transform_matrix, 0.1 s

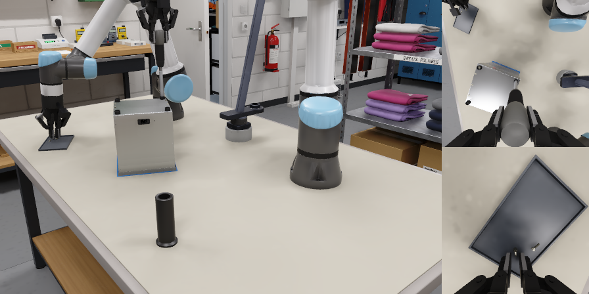R 549 -421 790, 6 -8 -100, 99 14 5, 12. L 296 -43 1154, 1 1 -100, -100 6 -1, 34. Camera 964 1124 1275, -58 -74 -35, -79 62 0
right matrix: -0.134 0.989 0.057 0.549 0.987 0.139 -0.079 -0.421 -0.086 0.046 -0.995 0.790; gripper: 0.012
left matrix: -0.057 -0.998 0.013 0.296 -0.998 0.057 0.014 -0.043 -0.015 -0.012 -1.000 1.154; gripper: 0.034

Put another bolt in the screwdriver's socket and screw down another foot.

right matrix: -0.137 0.989 0.057 0.549 0.987 0.141 -0.080 -0.421 -0.087 0.045 -0.995 0.787
left gripper: 0.024
